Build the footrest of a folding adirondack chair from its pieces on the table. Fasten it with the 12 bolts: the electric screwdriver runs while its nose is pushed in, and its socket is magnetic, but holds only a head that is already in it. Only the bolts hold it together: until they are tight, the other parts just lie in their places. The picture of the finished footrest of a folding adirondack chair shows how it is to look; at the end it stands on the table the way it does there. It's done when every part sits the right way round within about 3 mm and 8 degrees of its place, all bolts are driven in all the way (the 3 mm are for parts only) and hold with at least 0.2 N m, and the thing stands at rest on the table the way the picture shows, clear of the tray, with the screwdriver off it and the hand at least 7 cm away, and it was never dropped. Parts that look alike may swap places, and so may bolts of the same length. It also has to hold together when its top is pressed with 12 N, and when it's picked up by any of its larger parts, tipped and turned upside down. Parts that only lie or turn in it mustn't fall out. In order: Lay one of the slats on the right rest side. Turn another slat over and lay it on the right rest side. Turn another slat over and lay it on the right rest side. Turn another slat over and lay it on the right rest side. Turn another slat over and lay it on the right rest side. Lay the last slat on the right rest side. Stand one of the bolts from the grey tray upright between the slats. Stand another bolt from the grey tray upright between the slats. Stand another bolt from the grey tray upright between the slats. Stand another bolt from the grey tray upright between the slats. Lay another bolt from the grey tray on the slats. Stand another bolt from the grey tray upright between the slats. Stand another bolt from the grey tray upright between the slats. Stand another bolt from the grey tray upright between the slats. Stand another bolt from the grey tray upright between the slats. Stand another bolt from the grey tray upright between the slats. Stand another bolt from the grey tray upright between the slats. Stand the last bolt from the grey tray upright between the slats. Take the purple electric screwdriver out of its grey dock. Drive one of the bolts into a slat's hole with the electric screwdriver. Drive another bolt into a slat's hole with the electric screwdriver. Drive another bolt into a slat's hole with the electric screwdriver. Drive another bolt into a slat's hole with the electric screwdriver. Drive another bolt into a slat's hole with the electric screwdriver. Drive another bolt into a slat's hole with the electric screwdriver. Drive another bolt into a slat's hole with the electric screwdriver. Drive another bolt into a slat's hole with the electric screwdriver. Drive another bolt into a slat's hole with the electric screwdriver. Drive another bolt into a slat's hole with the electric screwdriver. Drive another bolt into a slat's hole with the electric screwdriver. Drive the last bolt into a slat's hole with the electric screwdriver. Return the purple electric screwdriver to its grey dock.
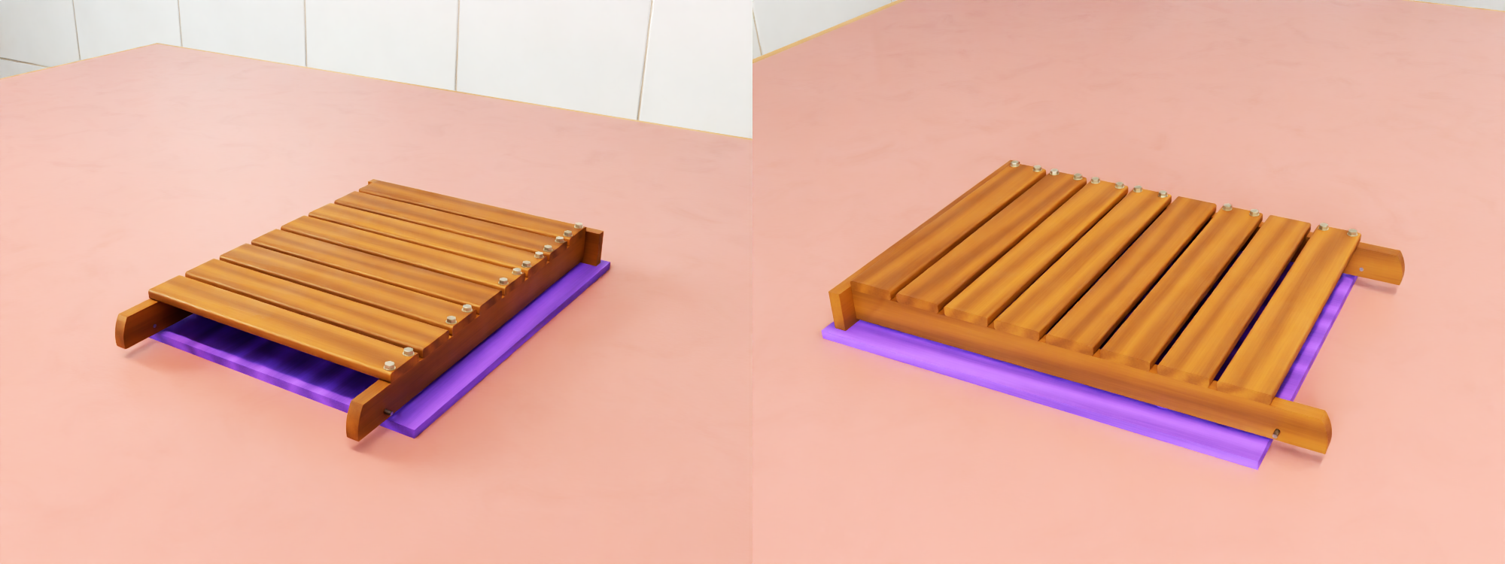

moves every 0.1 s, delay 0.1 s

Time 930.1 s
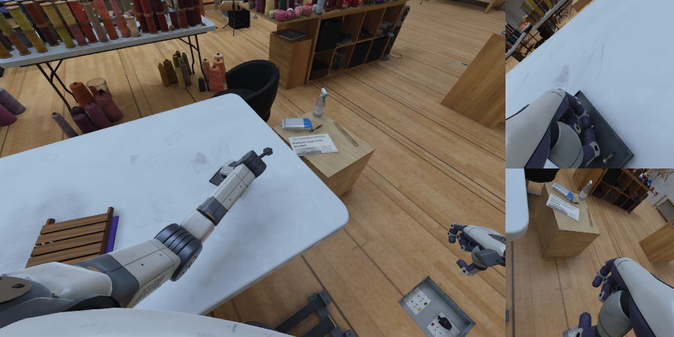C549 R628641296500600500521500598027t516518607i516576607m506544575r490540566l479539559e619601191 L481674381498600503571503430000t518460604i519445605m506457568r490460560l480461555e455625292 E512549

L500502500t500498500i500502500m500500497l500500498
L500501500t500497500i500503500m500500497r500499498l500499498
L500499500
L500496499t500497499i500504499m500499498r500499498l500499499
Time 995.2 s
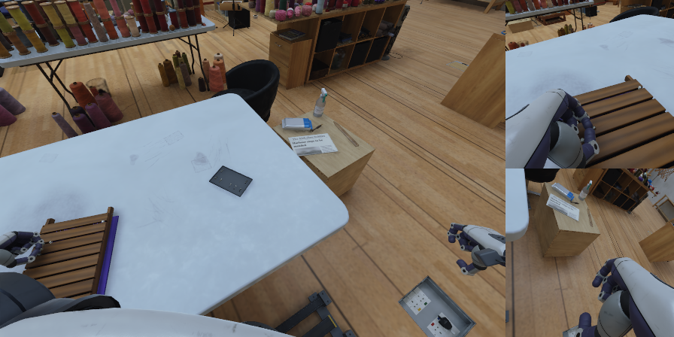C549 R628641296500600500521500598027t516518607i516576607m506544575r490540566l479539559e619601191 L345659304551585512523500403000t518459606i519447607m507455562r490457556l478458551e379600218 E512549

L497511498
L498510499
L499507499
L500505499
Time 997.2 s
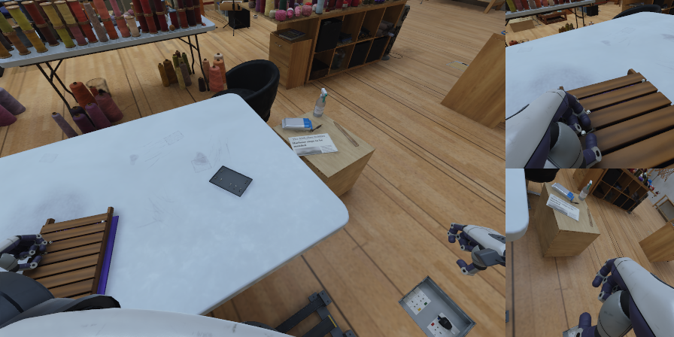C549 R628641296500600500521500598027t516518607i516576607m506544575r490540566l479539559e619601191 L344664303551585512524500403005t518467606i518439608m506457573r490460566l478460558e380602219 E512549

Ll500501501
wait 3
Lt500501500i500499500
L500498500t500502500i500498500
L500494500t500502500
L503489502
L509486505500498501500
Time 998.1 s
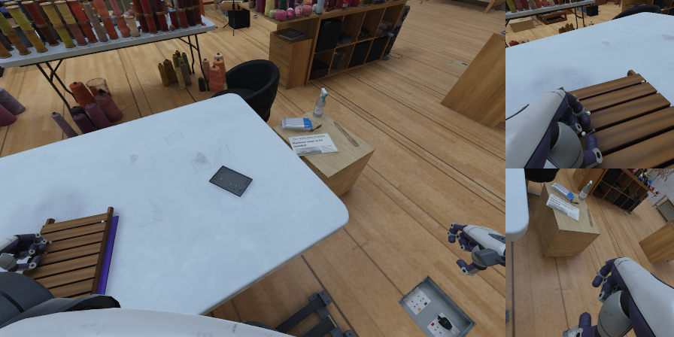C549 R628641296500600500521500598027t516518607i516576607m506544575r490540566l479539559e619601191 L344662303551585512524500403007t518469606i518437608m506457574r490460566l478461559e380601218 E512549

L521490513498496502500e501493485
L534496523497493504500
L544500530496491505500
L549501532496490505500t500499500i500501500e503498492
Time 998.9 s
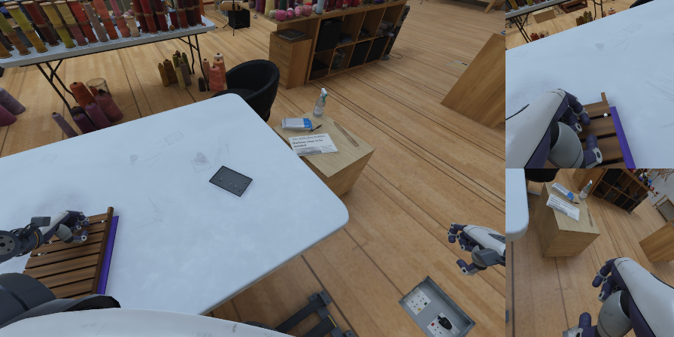C549 R628641296500600500521500598027t516518607i516576607m506544575r490540566l479539559e619601191 L372660322538591513543495410007t518469606i518438608m506457574r490460566l478461559e381600213 E512549

L550501532496490505500
L549501532496490506500
L548501532496490506500
L549501532496490506500
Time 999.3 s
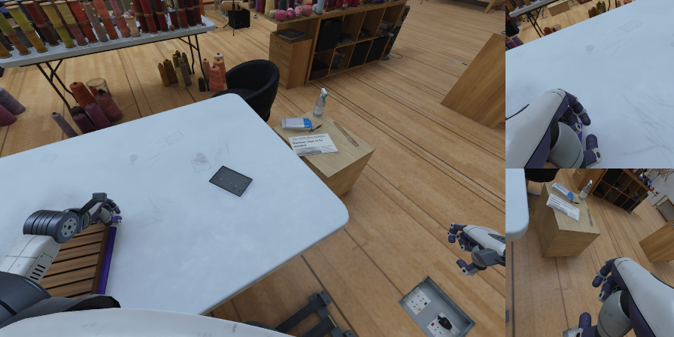C549 R628641296500600500521500598027t516518607i516576607m506544575r490540566l479539559e619601191 L394661335529595513557494418006t518469606i518438608m506457574r490460566l478461559e389615225 E512549

L550501532496490506500
L550502532496490506500
L551501532496490506500
L550501533495490505500
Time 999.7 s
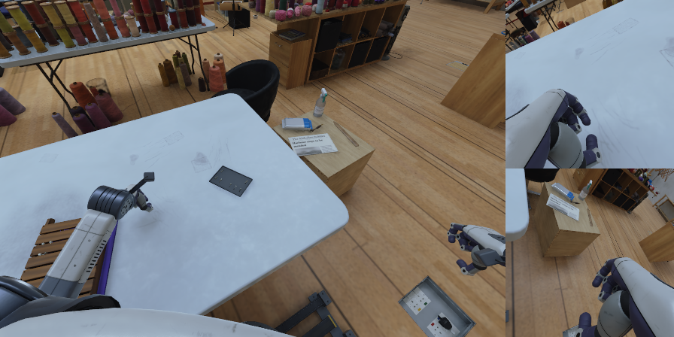C549 R628641296500600500521500598027t516518607i516576607m506544575r490540566l479539559e619601191 L414661348520597511568494427006t518469606i518438608m506457574r490460566l478461559e402627244 E512549

L550500532495491505500
L550501532496491505500
L550501531496491506500
L550501531496490506500
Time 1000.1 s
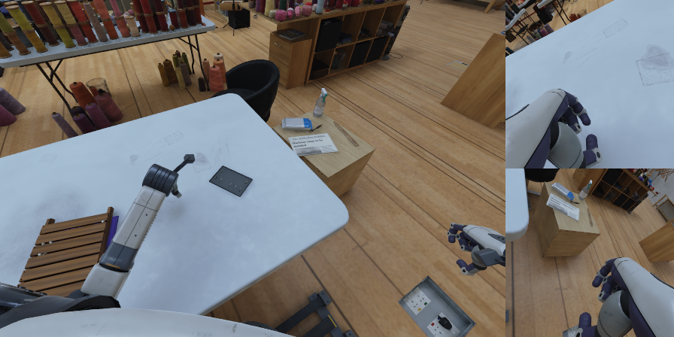C549 R628641296500600500521500598027t516518607i516576607m506544575r490540566l479539559e619601191 L431662359513599507576495435006t518469606i518438608m506457574r490460566l478461559e414632259 E512549

L548500531496490506500
L546501529496491505500
L539501525497493504500e536490537
L532501520497494503500
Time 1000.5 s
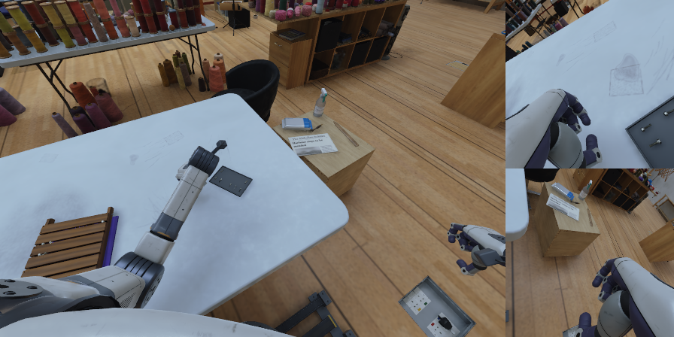C549 R628641296500600500521500598027t516518607i516576607m506544575r490540566l479539559e619601191 L449662370505600503584497446006t518468606i518438608m506457574r490460566l478461559e433632278 E512549

L521501514498496503500
L515500509499497502500
L509501505
L506500503500499500500
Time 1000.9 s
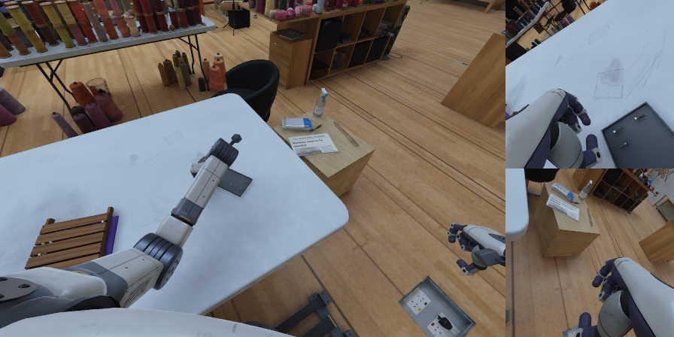C549 R628640296500600500521500598027t516518607i516576607m506544575r490540566l479539559e619601191 L457662376501600500587499451006t518468606i518438608m506457574r490460566l478461559e443628287 E512549

hold
hold
L500500500
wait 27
L502502503t500499499i500502499
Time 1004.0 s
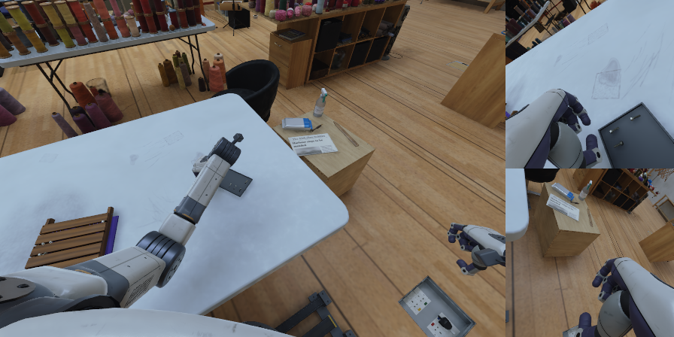C549 R628641296500600500521500598027t516518607i516576607m506544575r490540566l479539559e619601191 L458662376501600500587499451006t518468606i518438608m506457574r490460566l478461559e445628288 E512549

L506504509t500497498i500504498m500500498r500500498l501499499
L511507517500501501500t501495498i501505498m500500497r500500497l501500497
L516510525501502502500t501495498i501505498m500500497r500500497l501500497
L518511527501502502500t500497499i500503499m500500497r500500497l501500497
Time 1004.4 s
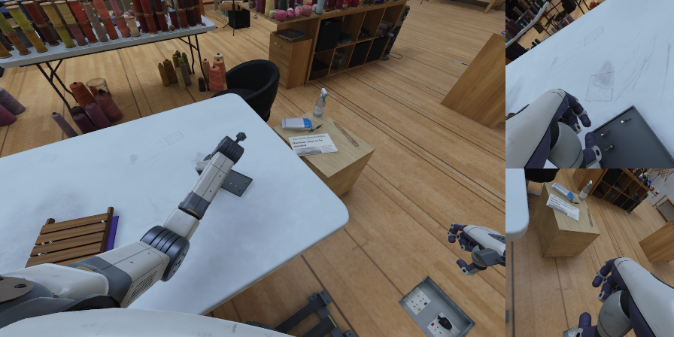C549 R628640296500600500521500598027t516518607i516576607m506544575r490540566l479539559e619601191 L461664381500600500587500450001t518465604i519442606m507457572r490460564l479461557e447626291 E512549

L517510525501502502500t500497500i500503500m500500497r500500497l501500498
L512508518t499503503i499497503m500500502r500500502l500500502
L508509511i499496502m500501503r500500502l500501503
L503509505501500500500r500500502l500500502
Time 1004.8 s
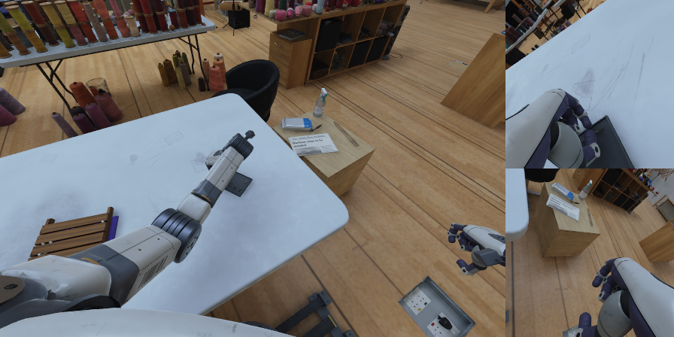C549 R628641296500600500521500598027t516518607i516576607m506544575r490540566l479539559e619601191 L467669390498600501586502449000t518464606i518442608m507457572r490460564l479461557e455619300 E512549

L501510501m500500502r500500502l500500502
L500507500
L500505500
L501503499t500498499i500501500m500499501
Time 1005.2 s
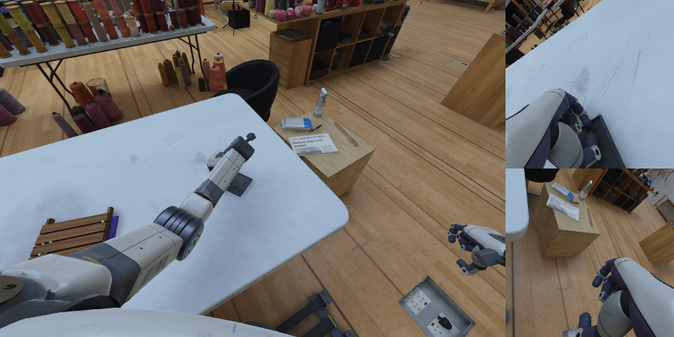C549 R628640296500600500521500598027t516518607i516576607m506544575r490540566l479539559e619601191 L467672390498600502586503449002t517466607i518440608m507457573r490460565l479461559e455619300 E512549

L504503498t501495498i501503499m500499499r500499499l500500499
L506503496t501493497i501506498m500500497r500500497l500500497
L507503496i501505498l501500497
L506501496m500500497r500500497
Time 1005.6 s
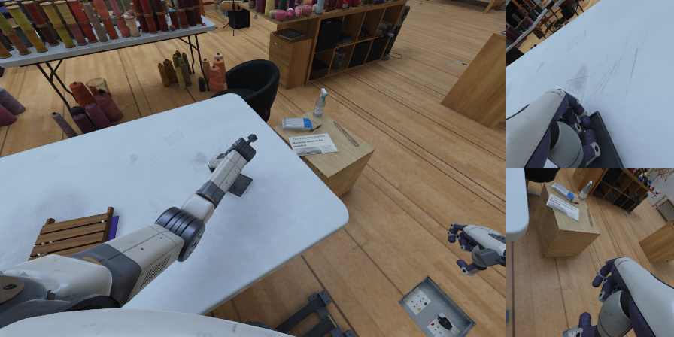C549 R628641296500600500521500598027t516518607i516576607m506544575r490540566l479539559e619601191 L469673389498600502586503449000t518460604i519445606m507457571r490460563l479461557e456619299 E512549

L505501497m500500497r500500497l501499498
L503502498r500500498l500500499
L501503499t499502501i499498501m500500501r500500501l500500501
L500503499t499505502i499496502m500501503
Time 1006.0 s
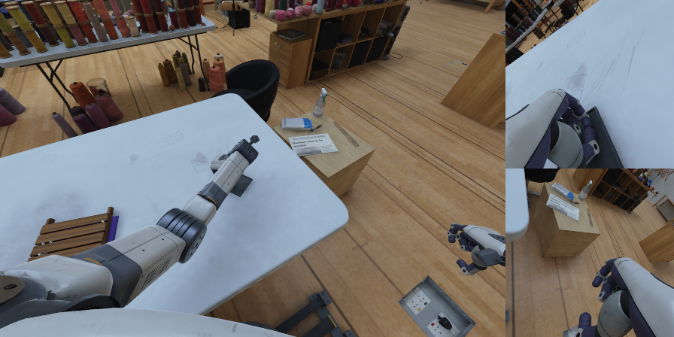C549 R628641296500600500521500598027t516518607i516576607m506544575r490540566l479539559e619601191 L470673389498600502586503449000t518459604i519446605m507457569r491460561l479461555e457619299 E512549

Lt499505503i499496503m500501504r500500502
Lt500502502m499499504r499500504l500500503
L499504500t501497500i500500502m499499502r499500503l500500502
Lt501495498i500502501m500499498r500499499l500499499
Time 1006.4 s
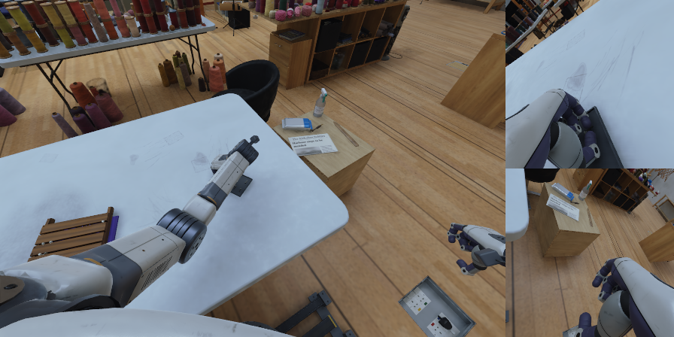C549 R628641296500600500521500598027t516518607i516576607m506544575r490540566l479539559e619601191 L471673389498600502586503449000t518462606i519444605m506457573r490460565l479461559e457620299 E512549

Lt500494497i500503500m500500497r500500497l501500497
Li500502500m500500497r500500497l501500497
L500504499t500496498m500500497r500500497l501500498
Lt500498500i500499502m500500497r500500497l500500498
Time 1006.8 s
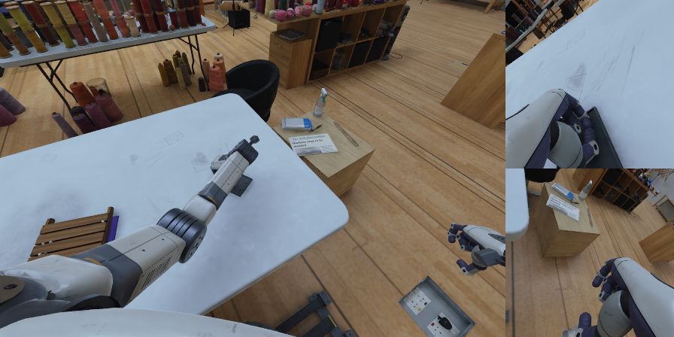C549 R628641296500600500521500598027t516518607i516576607m506544575r490540566l479539559e619601191 L470673389498600502586503449000t518459605i519447604m506457570r490460562l479461555e457619299 E512549

Lm500500497r500499497l500499498
Lm500499498
Li500500502r500498499
hold
L499502499l500500501
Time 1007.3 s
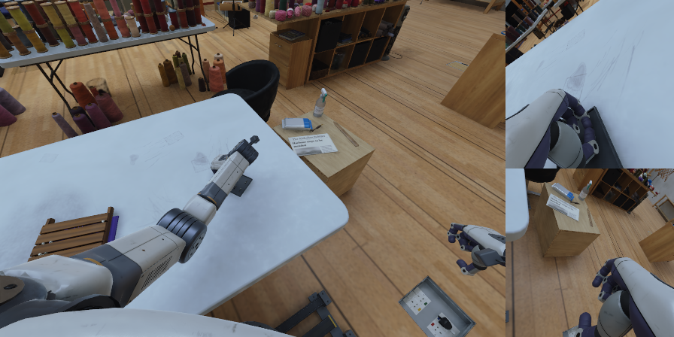C549 R628641296500600500521500598027t516518607i516576607m506544575r490540566l479539559e619601191 L471673389498600502586503449000t518459605i520447605m506456566r490459559l479460553e457619299 E512549

L499499499r500500501
L499495499t500498499i499501501
L499492500t500496498i500502500r500500499l500500499
L499491501t500496498i500503499m500500499
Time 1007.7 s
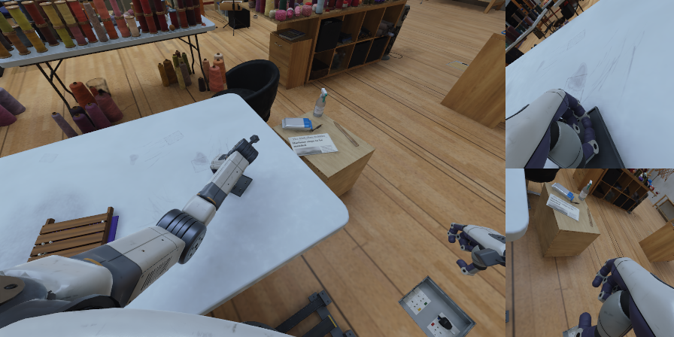C549 R628640296500600500521500598027t516518607i516576607m506544575r490540566l479539559e619601191 L470671388498600502586503449000t518458605i519447606m506456566r490458559l478460554e457620298 E512549

L500493501t501496498i501503499m500500498r499499498l500499498
L500500500t501496498i501504499m500500497r499499498
Lm500499498l500499498
Lt500495498r500499498
